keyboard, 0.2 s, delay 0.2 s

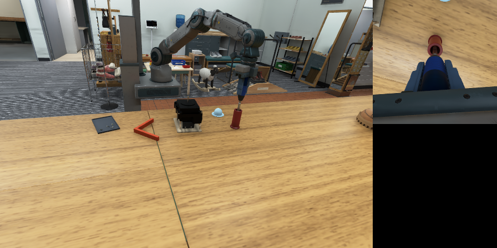R 272 269 851, -1 100 0, 75 0 66, 33. Base. Camera 458, 3 47 88, 100 -6 0

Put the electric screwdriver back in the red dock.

> f14 s1 x10
